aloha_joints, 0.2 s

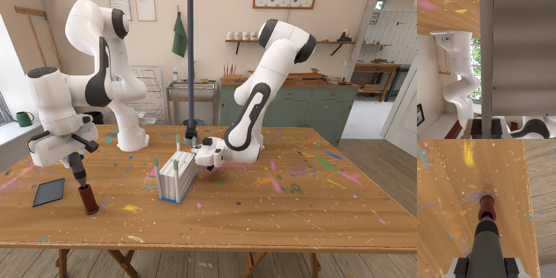R joints 24 1 -21 134 1 45 -72, 565 -336 230, 0 1 -100, 96 -28 0, 36. L joints -30 27 49 151 84 65 12, 333 48 144, -27 -96 -9, 96 -27 0, 8. Camera 1107 109 591, -89 0 -45, -1 100 1
[-0.532, 0.480, 0.854, 2.633, 1.472, 1.135, 0.204, 0.10, 0.414, 0.016, -0.367, 2.337, 0.015, 0.789, -1.255, 0.45]

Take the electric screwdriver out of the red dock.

[-0.530, 0.482, 0.853, 2.633, 1.473, 1.131, 0.201, 0.00, 0.410, -0.062, -0.359, 2.287, -0.021, 0.912, -1.227, 0.00]
